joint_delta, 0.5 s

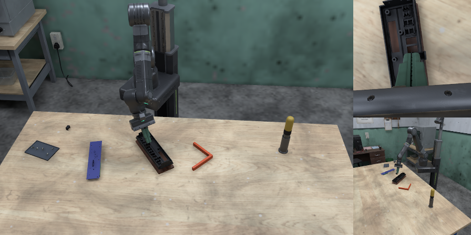R joints -32 40 98 36 23 -52, 482 266 112, 19 40 -90, 80 -59 -10, 0. Torso joints 459. Base. Camera 1584 1017 1344, -68 -37 -64, -46 89 -2

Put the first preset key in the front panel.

R465550488631405342499 B500500500
